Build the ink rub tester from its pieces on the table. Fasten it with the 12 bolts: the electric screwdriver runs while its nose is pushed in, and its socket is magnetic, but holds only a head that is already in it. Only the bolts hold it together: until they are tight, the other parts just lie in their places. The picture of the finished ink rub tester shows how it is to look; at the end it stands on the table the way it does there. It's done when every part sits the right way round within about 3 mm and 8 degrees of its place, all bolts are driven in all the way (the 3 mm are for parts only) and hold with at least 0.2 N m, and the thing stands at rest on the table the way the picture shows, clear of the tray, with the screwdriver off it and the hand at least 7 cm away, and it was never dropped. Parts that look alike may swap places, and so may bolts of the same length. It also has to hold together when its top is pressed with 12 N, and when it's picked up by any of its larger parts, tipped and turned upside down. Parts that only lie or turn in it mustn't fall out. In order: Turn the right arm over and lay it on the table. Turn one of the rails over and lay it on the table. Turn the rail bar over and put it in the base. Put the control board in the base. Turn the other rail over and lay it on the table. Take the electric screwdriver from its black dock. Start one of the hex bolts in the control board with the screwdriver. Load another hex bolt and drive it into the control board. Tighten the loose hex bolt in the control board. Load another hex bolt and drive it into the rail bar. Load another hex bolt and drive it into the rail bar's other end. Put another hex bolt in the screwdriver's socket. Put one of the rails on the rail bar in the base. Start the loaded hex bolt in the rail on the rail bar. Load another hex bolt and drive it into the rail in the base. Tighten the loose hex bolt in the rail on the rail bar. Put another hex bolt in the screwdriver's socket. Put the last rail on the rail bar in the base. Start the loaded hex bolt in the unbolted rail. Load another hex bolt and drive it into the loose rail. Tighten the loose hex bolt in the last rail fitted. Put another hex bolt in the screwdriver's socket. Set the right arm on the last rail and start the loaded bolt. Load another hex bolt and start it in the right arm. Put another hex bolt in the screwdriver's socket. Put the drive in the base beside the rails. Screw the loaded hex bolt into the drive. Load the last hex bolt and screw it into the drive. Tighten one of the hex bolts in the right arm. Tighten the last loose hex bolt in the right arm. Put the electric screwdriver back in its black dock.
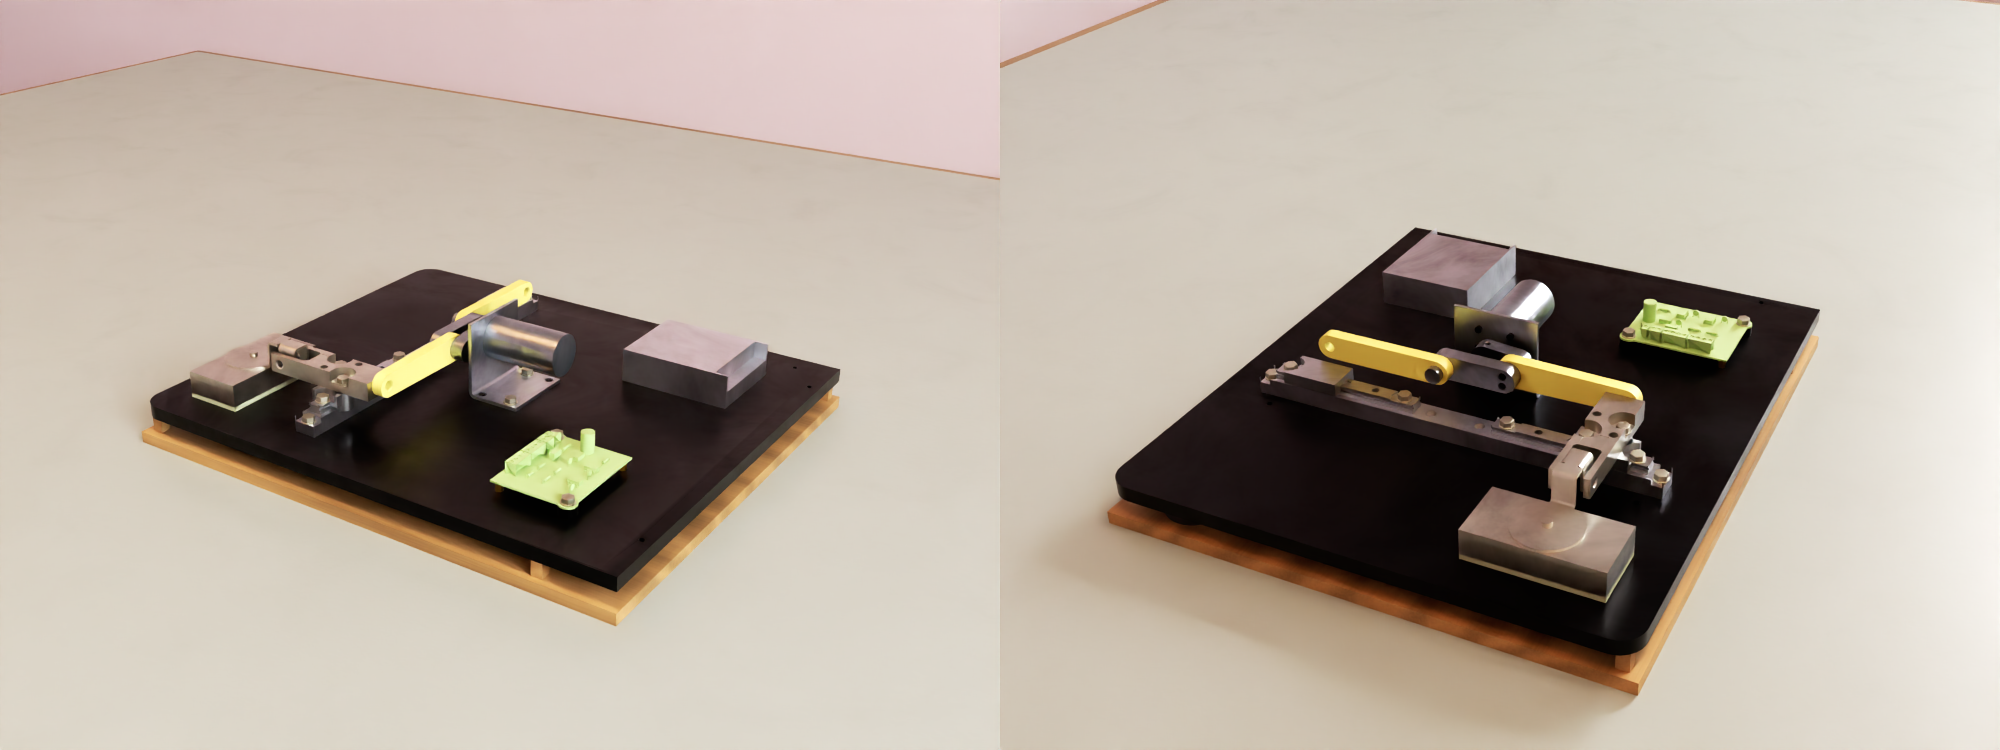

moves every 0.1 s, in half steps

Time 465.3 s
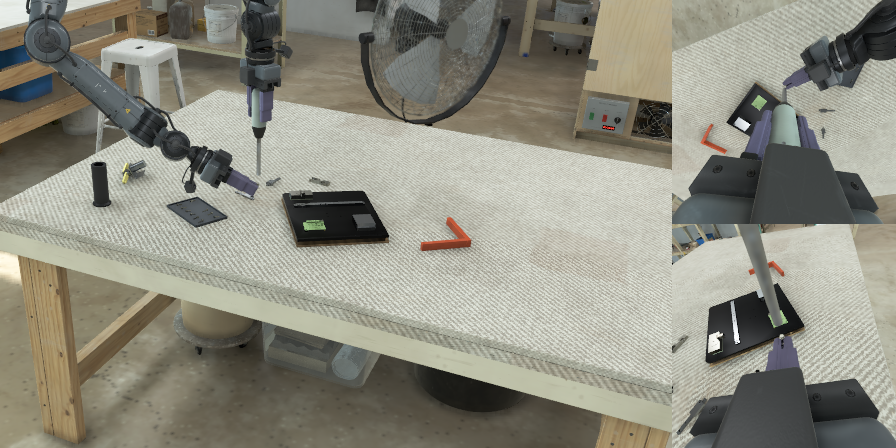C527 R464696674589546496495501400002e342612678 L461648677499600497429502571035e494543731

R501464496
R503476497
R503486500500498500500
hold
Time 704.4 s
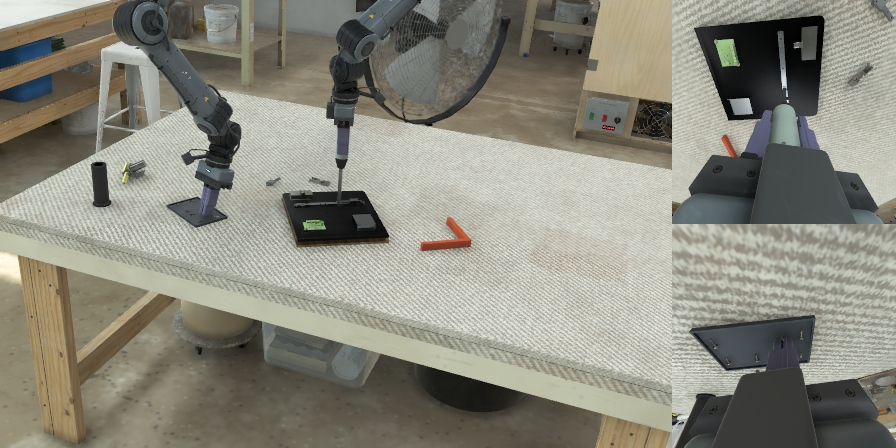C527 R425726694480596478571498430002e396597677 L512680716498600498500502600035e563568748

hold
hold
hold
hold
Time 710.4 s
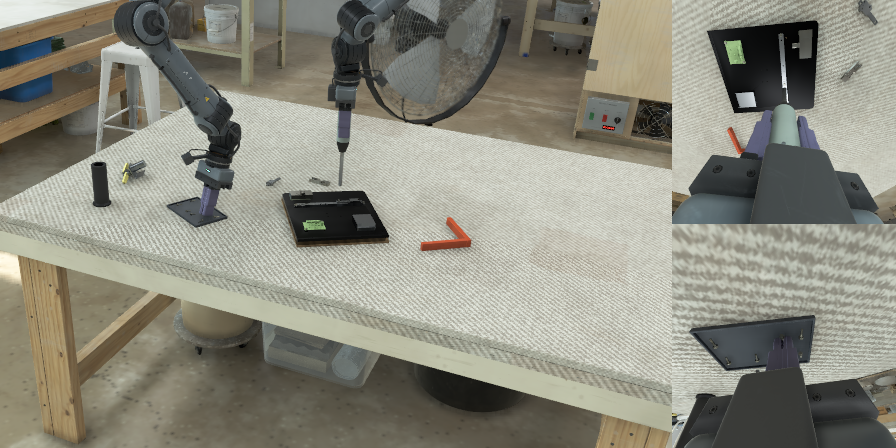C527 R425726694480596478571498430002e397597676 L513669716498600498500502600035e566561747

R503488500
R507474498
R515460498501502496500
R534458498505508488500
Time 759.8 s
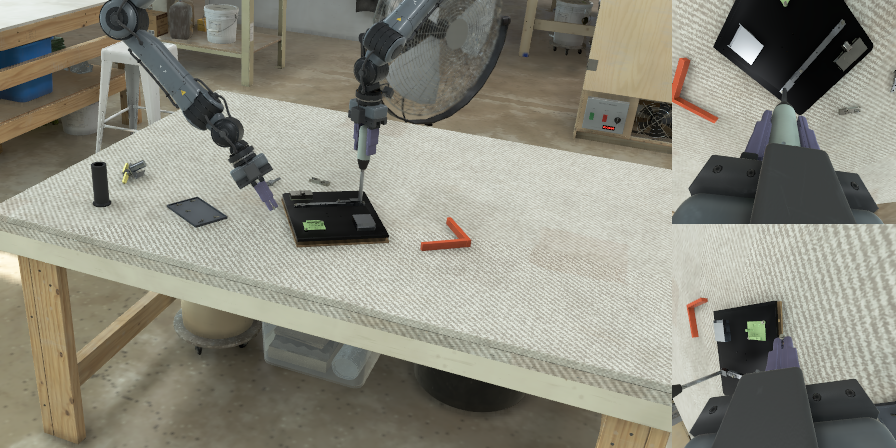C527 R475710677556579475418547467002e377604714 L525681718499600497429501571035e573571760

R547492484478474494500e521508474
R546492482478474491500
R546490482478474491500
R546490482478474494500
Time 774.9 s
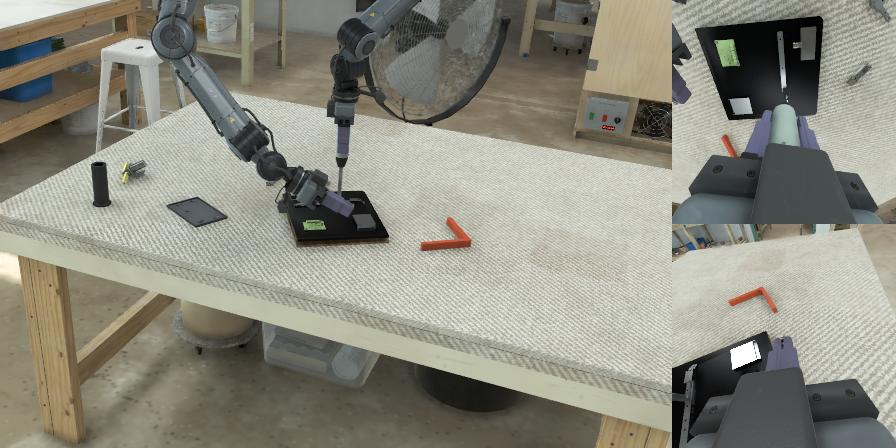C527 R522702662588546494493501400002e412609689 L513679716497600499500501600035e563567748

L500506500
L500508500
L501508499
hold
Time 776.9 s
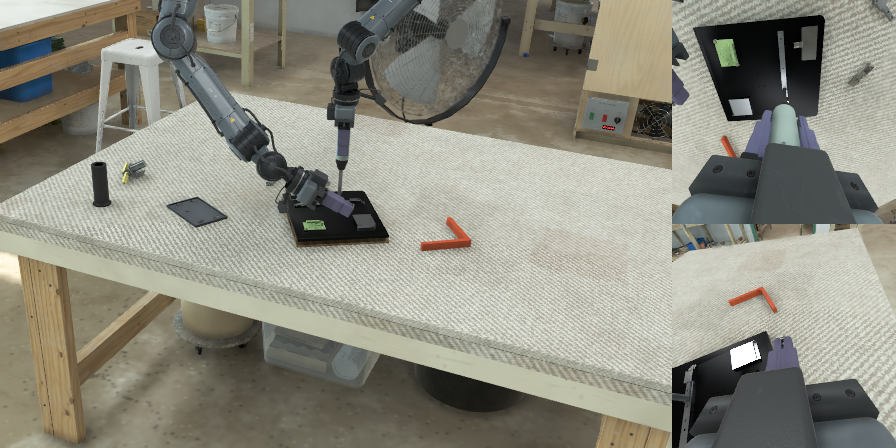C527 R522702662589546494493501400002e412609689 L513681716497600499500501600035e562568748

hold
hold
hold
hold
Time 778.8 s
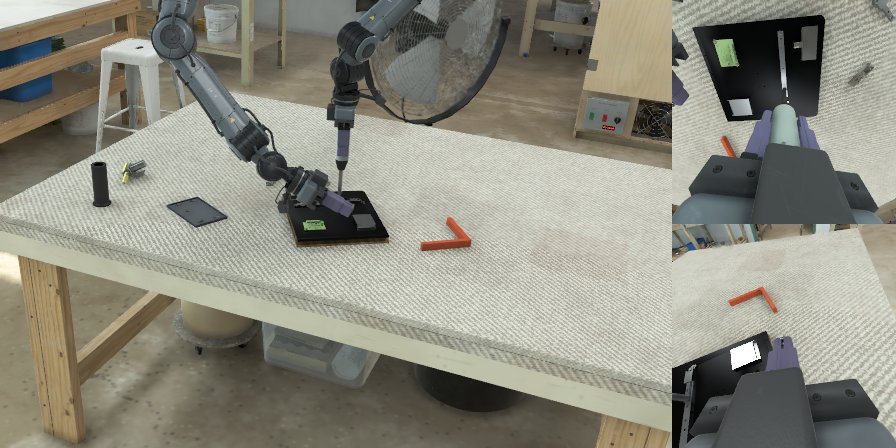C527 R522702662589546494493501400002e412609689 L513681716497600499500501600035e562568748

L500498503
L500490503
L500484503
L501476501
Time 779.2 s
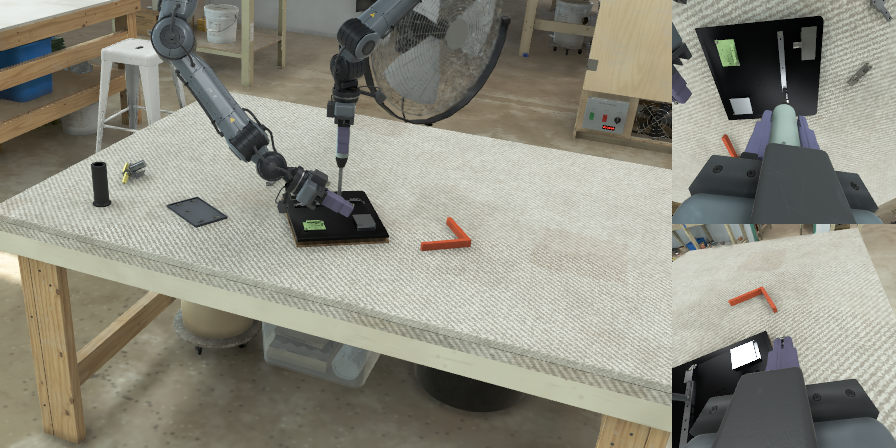C527 R522702662588546494493501400002e412609689 L513678717497600498500502600035e563567748

L501460499e513472495
L500450500
L500456500
L499470499
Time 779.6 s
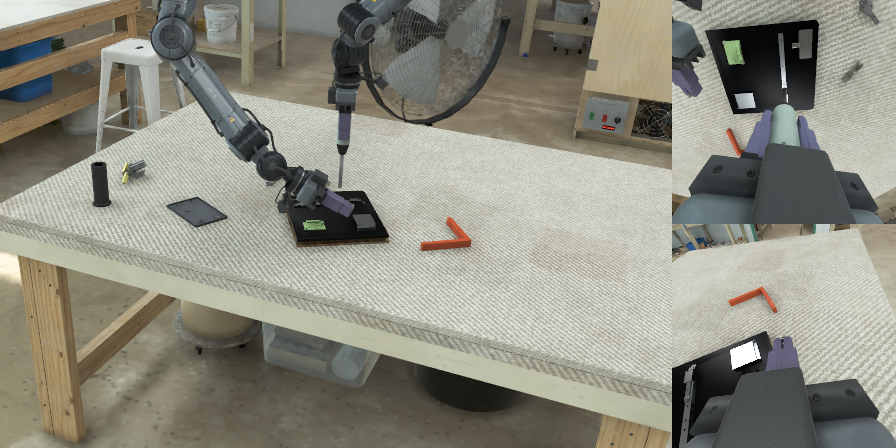C527 R522702662588546494493501400002e412609689 L513669716498600498500502600035e566562747

L499484499
hold
hold
hold
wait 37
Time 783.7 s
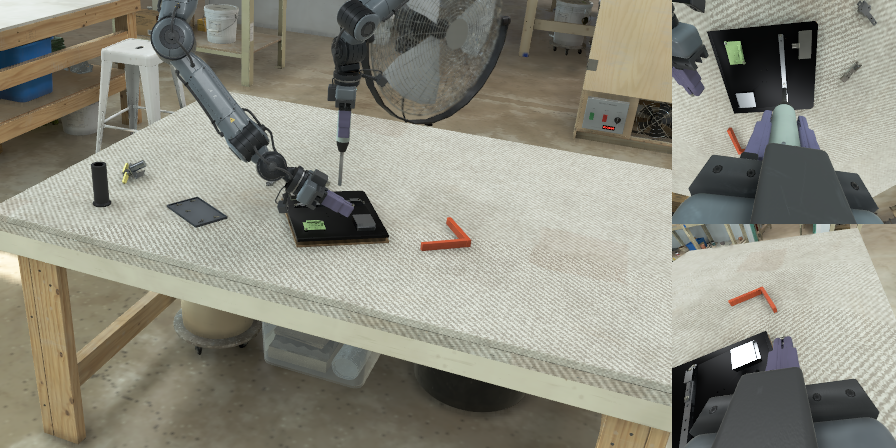C527 R522702662588546494493501400002e412609689 L513668716497600498500502600035e566561747

L500492500
L500482500
L503466500
L506452497500498500500
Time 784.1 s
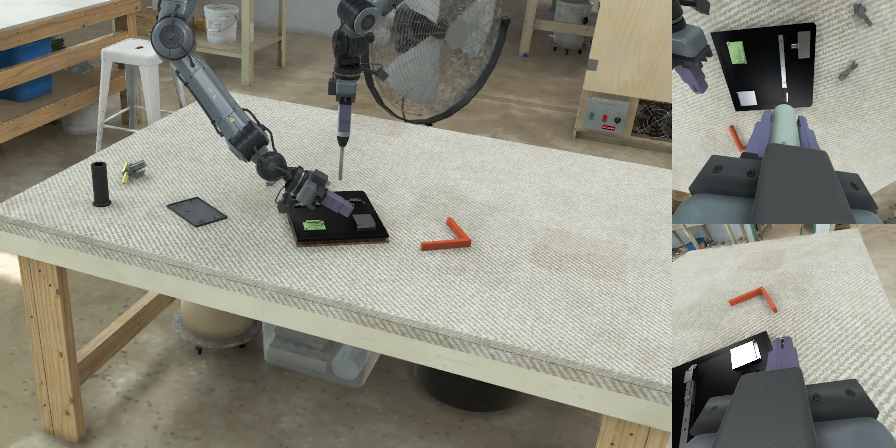C527 R522702662588546494493501400002e412609689 L513665717497600498500502600035e567559747

R506500505 L515450487500488500500
R513498512 L529456475500474500500e517470505
R524498530 L546462461500460500500
R535498548 L558468445500450500500
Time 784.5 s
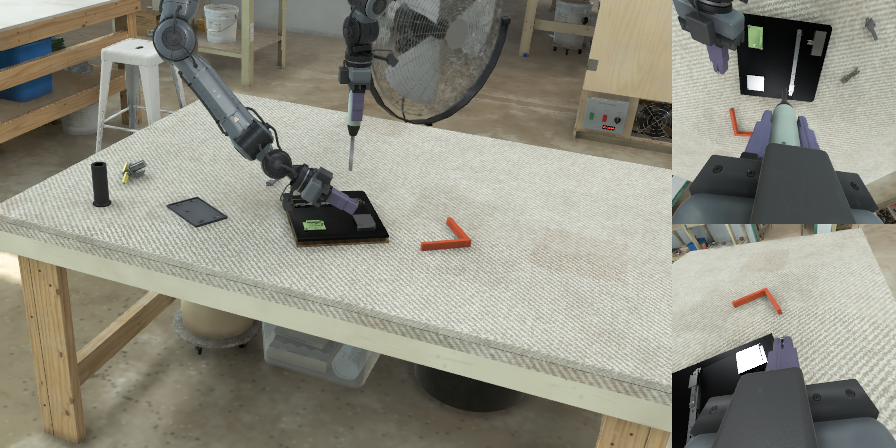C527 R526701667588546494493501400002e413610690 L520654709498600498476502597035e571553749

R546500566 L565472440500446500500
R553500575 L567474442500446500500
R553500575 L563478446499450499500
R549498569e528512526 L554480452499456499500e498488496
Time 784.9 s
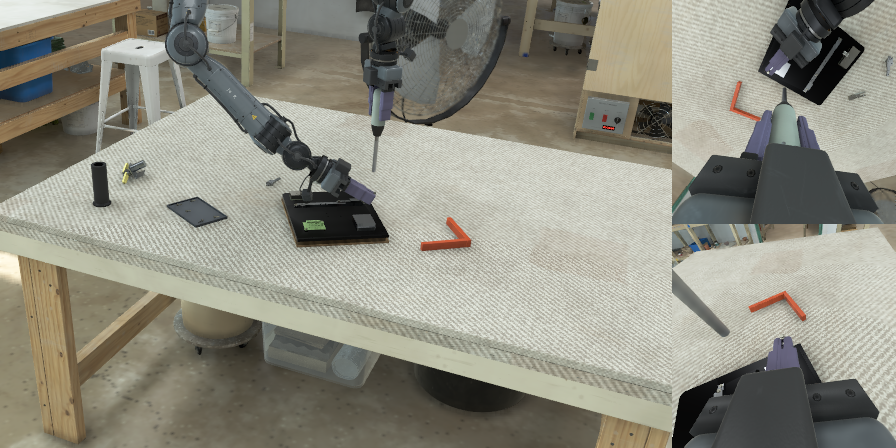C527 R537701683589546494493501400002e418614697 L533649696499600497441502580035e573551750

R534500552 L539484463500466500500
R520500532 L524488476500478500500
R509502517500498500500 L511492488499488499500
hold
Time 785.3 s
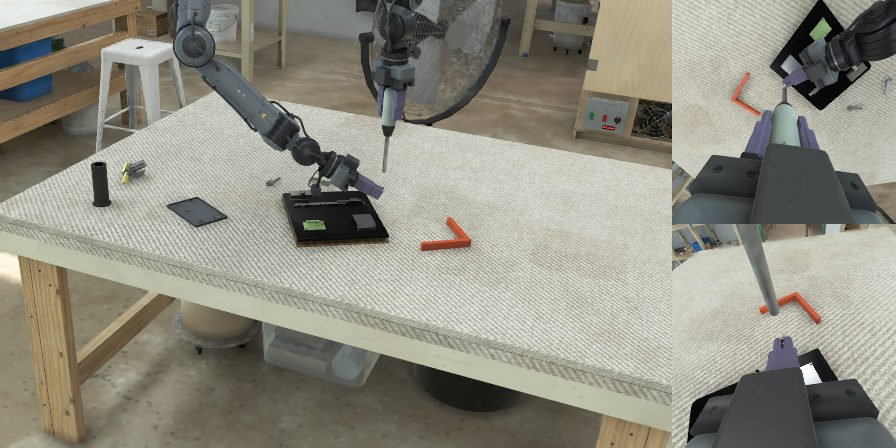C527 R541702689589546495494501400002e421615700 L538647692499600497429502571035e572550749

hold
L501498499
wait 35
R501498501500498500500
R503494500500490500500
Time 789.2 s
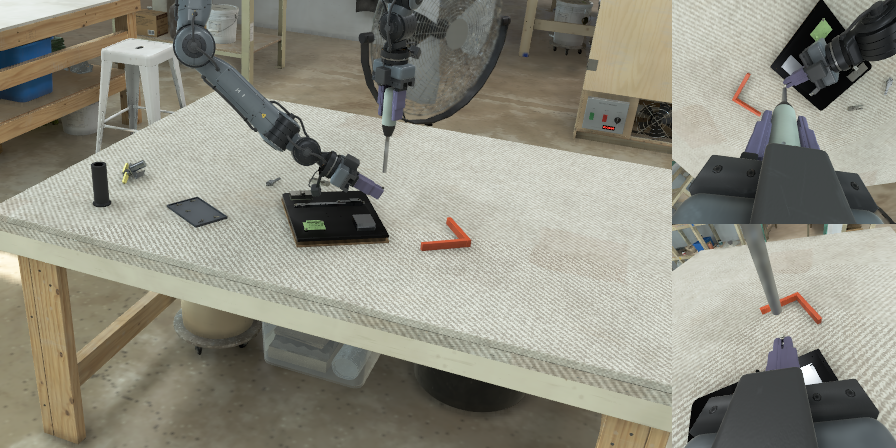C527 R541701690589546496495501400002e421615700 L538647691500600497429502571035e572549749

R504486498500478500500
R506476497500466500500
R504470496500456500500
R503468497500452500500
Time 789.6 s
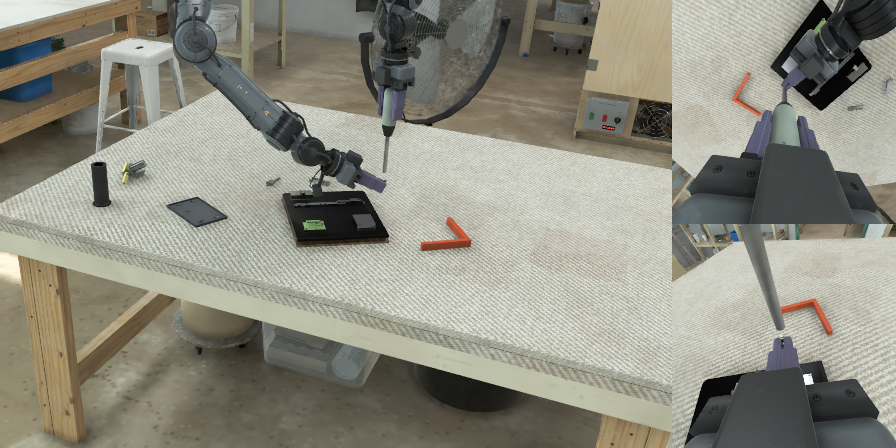C527 R542696690587546520522501403002e423610689 L538647691500600496429502571035e572549749

R500472494500456500500
R497480494501468501500
R498486496501480501500
R500490497500490500500
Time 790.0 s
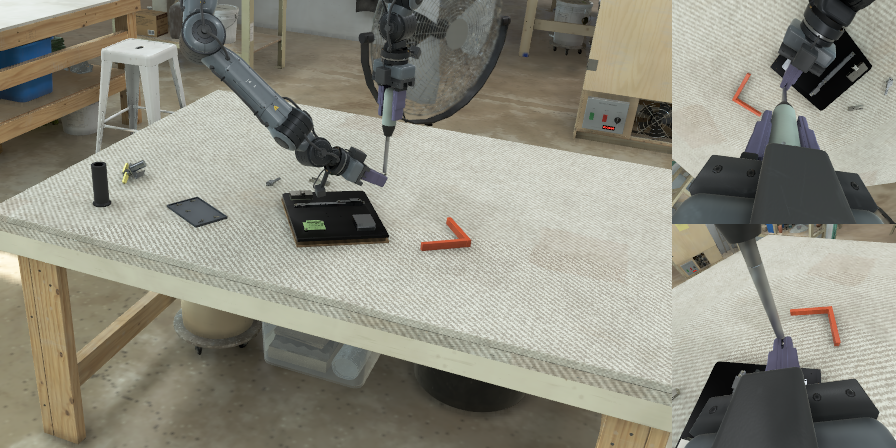C527 R542692689580546538542501409002e430605679 L538647691500600496429502571035e572549749

R501492499
R500496503
R499498501
R499498499
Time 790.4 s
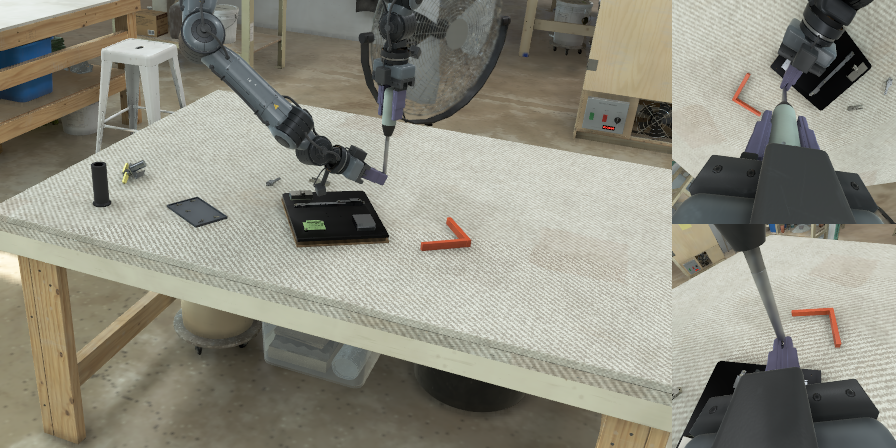C527 R542691690580546538543501410002e429604679 L538647691499600497429502571035e572549749

R497498497
R498498496
R500498497500496500500
R501496499500488500500
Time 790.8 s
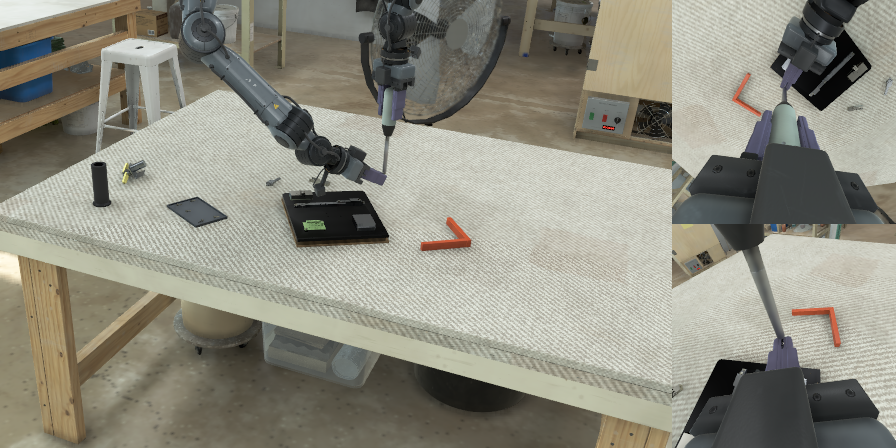C527 R541691689579546540545501411002e430604678 L538647691500600496429502571035e572549749

R503496500500488500500
R501496501500504500500
R499498501501520499500
R497498503501526499500
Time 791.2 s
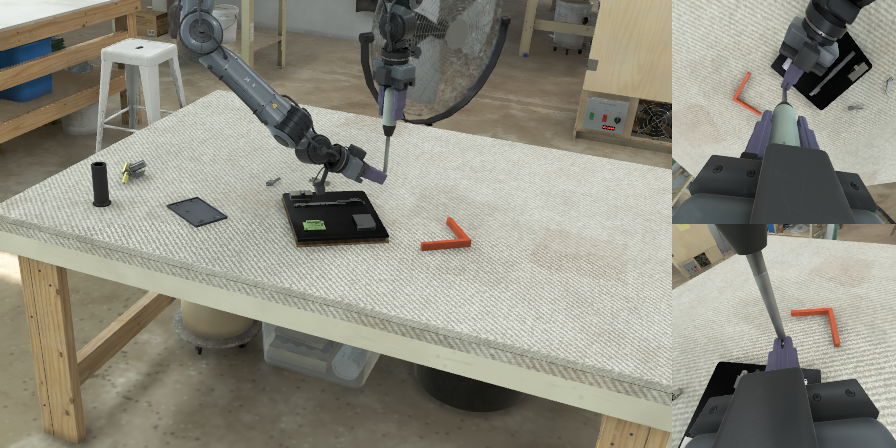C527 R541690690581546536539501408002e428604679 L538647691500600497429502571035e572549749

R500498500500518500500
R504496498499500499500
R506496497499490499500
R504496498500492500500
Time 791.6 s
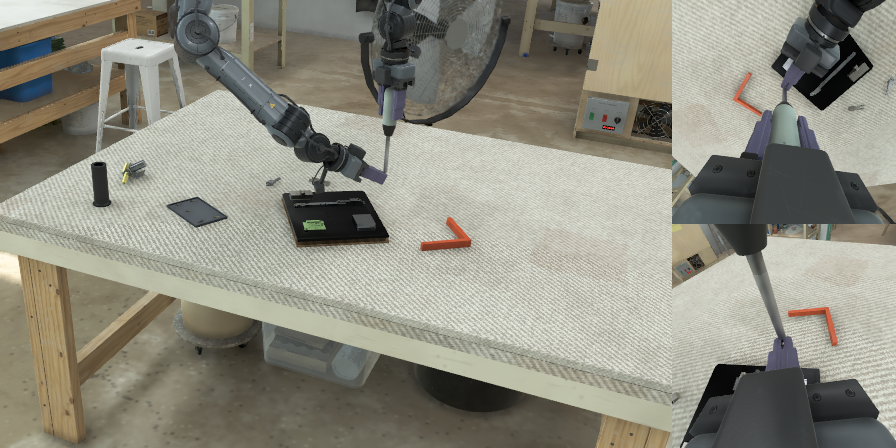C527 R542690689581547535539501408002e426605680 L538647691500600496429503571035e572549749

hold
R500498500501500499500
R500498500
hold
hold
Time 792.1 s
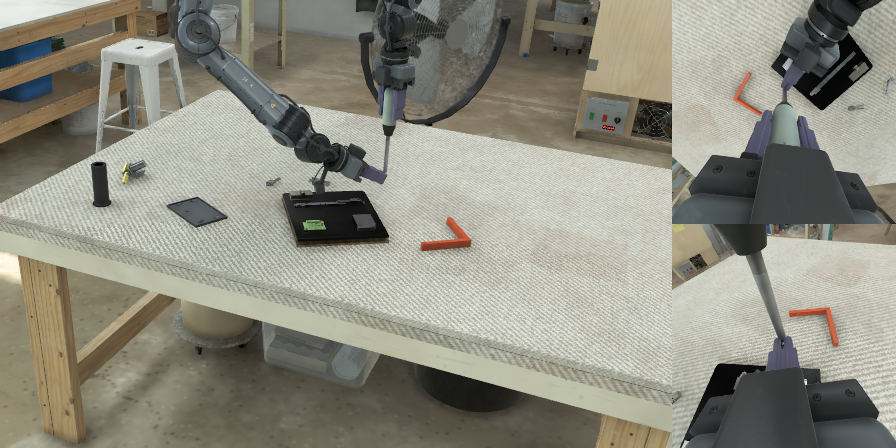C527 R542690689581546535539501408002e427605679 L538647691500600496429503571035e572549749

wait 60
R503500500500500500514
R503500500500500500509
hold
hold
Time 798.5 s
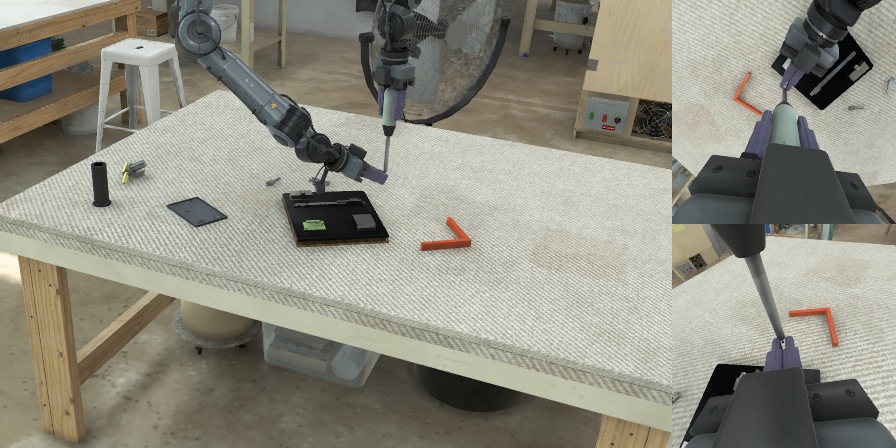C527 R542690689581546535539501408011e427605679 L538647692500600497429503571035e572549749

hold
hold
R496502499
R490504496
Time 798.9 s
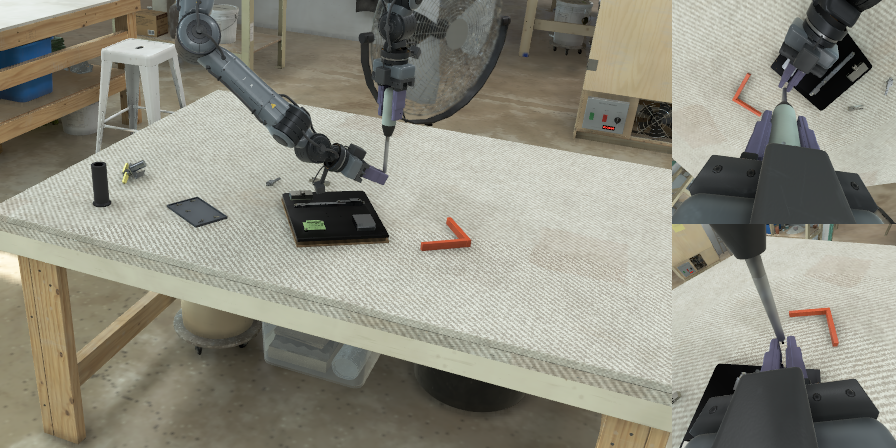C527 R542690689581546535539501408011e427605679 L538647691500600496429502571035e572549749

R483510492 L500498500501500501500
R475516488
R475516488 L504498504
R481512491 L510498509
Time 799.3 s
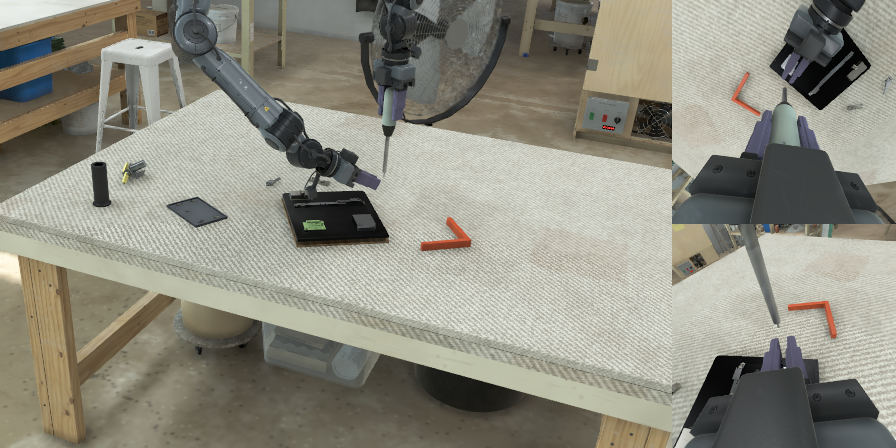C527 R537693687581546535539501408011e425605679 L538647692499600497429501571035e572550749

R490508496 L526500521
L541500535
L558500550
L569498560
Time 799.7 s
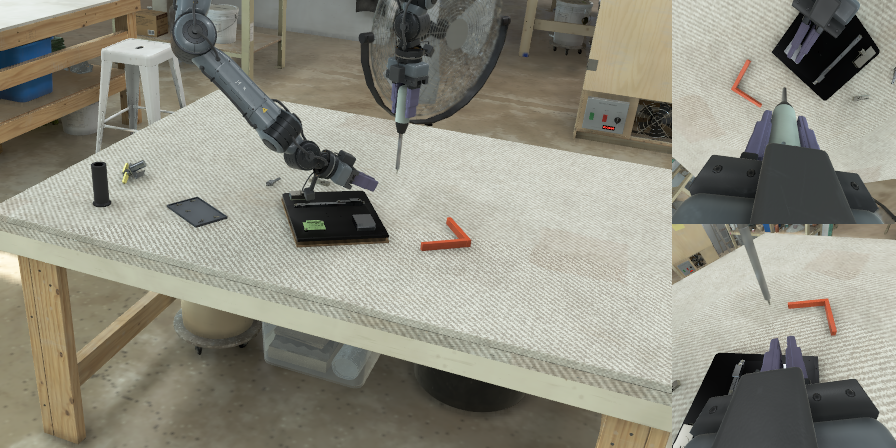C527 R536694687581546535539501408011e425605679 L548648701499600497429502571035e580549757

L574500567e554486571
Re500498497 L571504567
L570502566
L572500566
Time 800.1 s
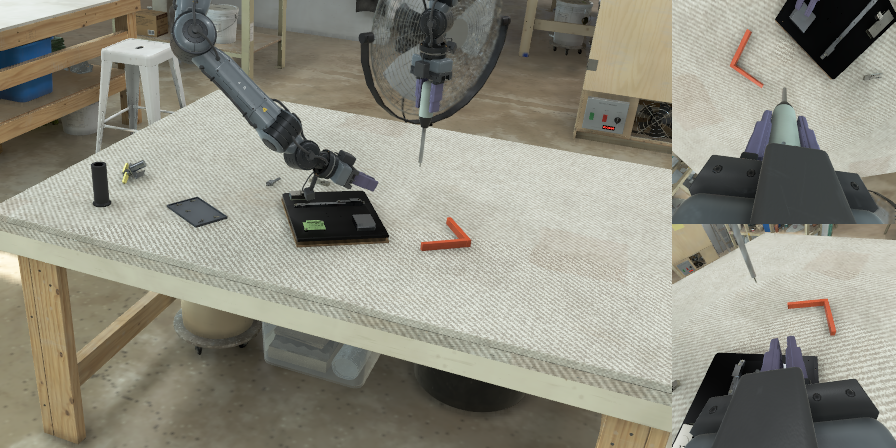C527 R536694687581546535539501408011e425604679 L564648716499600497429502571035e590546773

L577504567
L580506567
L572504560
L559502551e515488557
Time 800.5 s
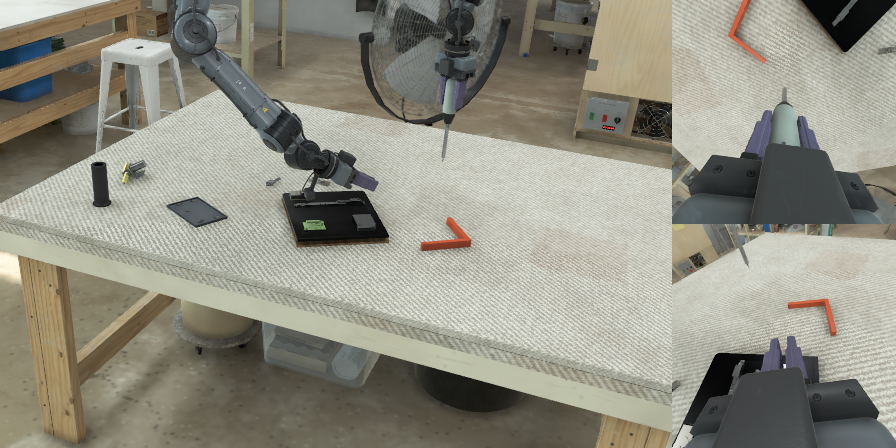C527 R536694687581546535539501408011e425605679 L581650730499600497429502571035e597545790

L542502541
L530500527
L516498515
hold
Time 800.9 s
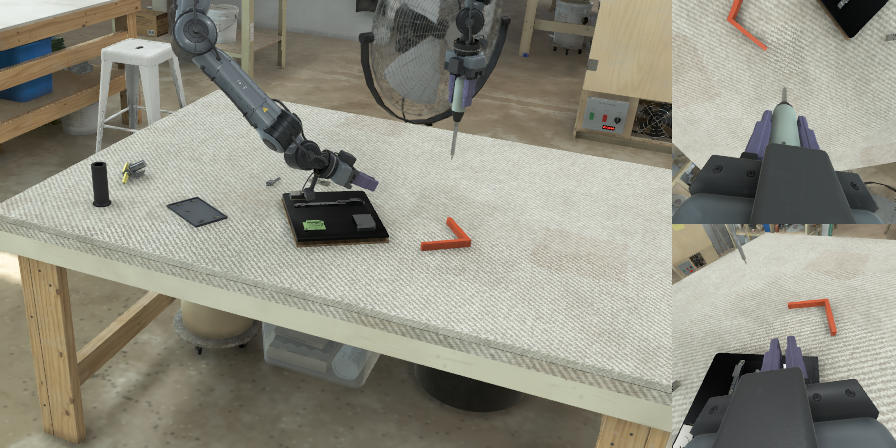C527 R536694687581546535539501408011e425604679 L586650735499600497429502571035e598544796

hold
hold
hold
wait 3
B495499503
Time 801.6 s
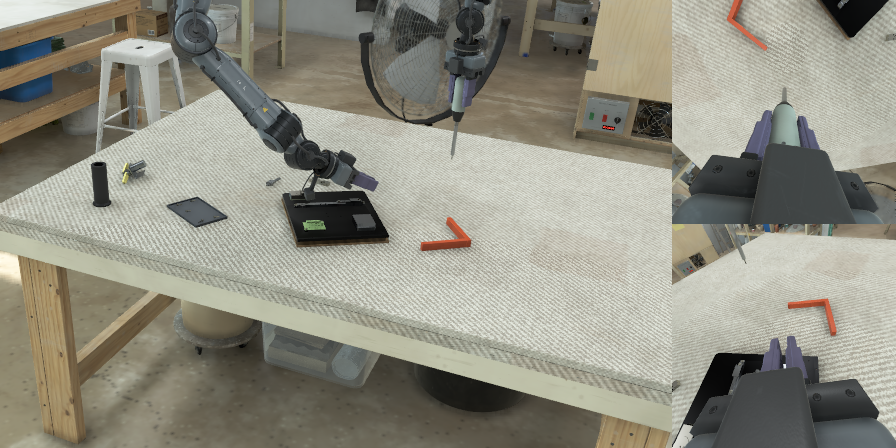C527 R536694687581546535539501408011e425604679 L586650735499600497429502571035e598544796

B485497509
B471493516
B459490523
B450488528
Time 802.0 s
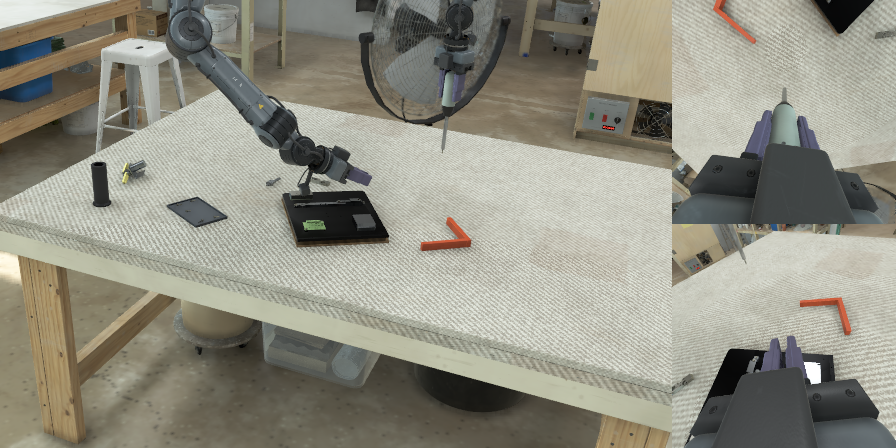C527 R530694697580546539544501410011e420604684 L578650747500600497426502567035e587544809

B444487532
B442486533
B444486532
B448487529
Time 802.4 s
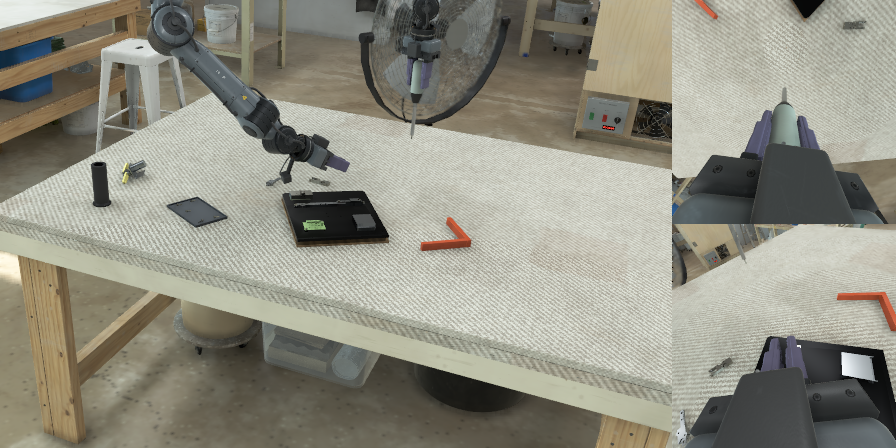C527 R516694718575546547552501415011e407604694 L558650773500600497420502560035e562544835

B456489525
B467492519
B480495512
hold
